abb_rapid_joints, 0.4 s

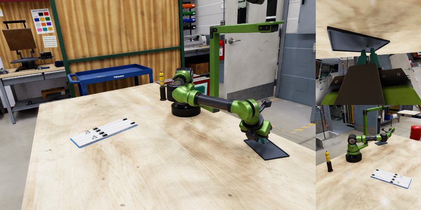R joints -46 90 87 68 -82 103 60, -34 490 35, -60 -21 -77, 33 -94 0, 14. Camera 621 1013 473, -38 -86 -33, -90 43 -8
MoveAbsJ [-45.7,89.8,87.3,68.1,-81.7,103.0,59.7], vmax, fine, tool0;
g_MoveTo 14.3;

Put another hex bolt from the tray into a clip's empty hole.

MoveAbsJ [-47.1,95.7,87.8,57.5,-74.0,110.9,47.4], vmax, fine, tool0;
